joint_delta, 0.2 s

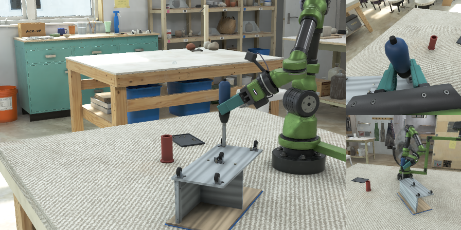R joints 9 -9 48 134 -82 77 -81, 314 34 242, 57 -63 -52, -74 -67 0, 33. Camera 1087 1149 540, -46 -85 -23, -88 48 -2

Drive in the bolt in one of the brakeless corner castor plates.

R501502499503499495508490
